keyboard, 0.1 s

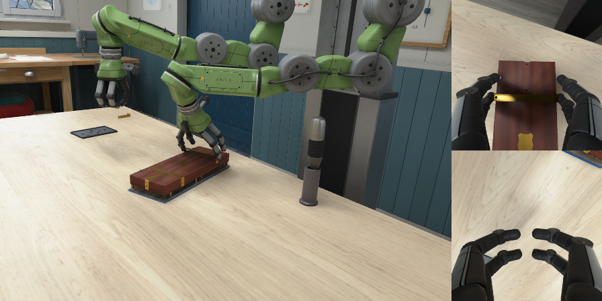R -337 259 1140, 0 100 0, -19 0 -98, 16, tips 18 -16 130, 18 16 130, -18 16 130, -18 -16 131. L -52 357 1077, 25 88 41, 86 0 -52, 97, tips 19 58 148, 18 -54 149, -18 -65 148, -18 63 148. Base. Camera 423, 1 32 95, 100 -5 0

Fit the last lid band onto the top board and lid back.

R> x1 L> f2
